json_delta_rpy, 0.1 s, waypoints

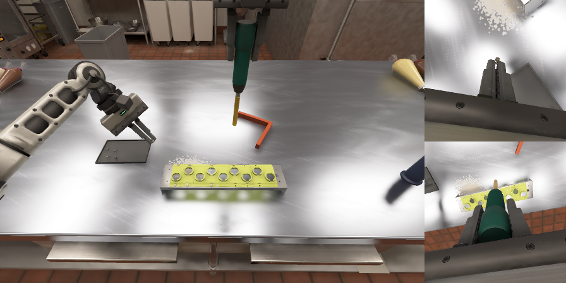R 485 -56 310, 2 1 -100, 0 -100 -1, 34. L 515 182 61, -6 -50 -86, -64 68 -36, 2. Base. Head 0 45. Camera 122 0 441, 71 0 -71, 0 -100 0

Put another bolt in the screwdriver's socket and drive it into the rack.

{"right": {"position": {"x": -0.4, "y": 1.2, "z": 21.3}, "rotation": {"roll": -0.3, "pitch": 0.8, "yaw": -0.3}, "grip": 0.22}, "left": {"position": {"x": -16.1, "y": -80.0, "z": 17.1}, "rotation": {"roll": -21.4, "pitch": 19.4, "yaw": 13.8}, "grip": 0.04}, "base": {"forward": 0.5, "left": 0.0, "turn_left": 0.0}, "head": {"pan": -0.2, "tilt": -0.7}}
